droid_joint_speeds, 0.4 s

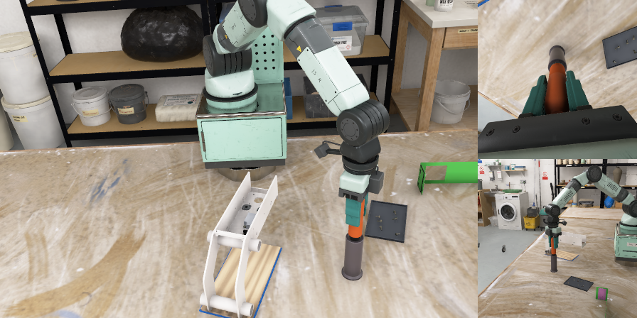R joints -22 49 15 85 -14 48 -20, 480 258 937, 0 1 -100, -87 48 1, 30. Camera 1247 88 1579, -84 -8 -54, -4 100 -8

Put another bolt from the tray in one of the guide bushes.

[0.00, -0.03, 0.01, 0.00, 0.01, 0.03, 0.00, 0.50]
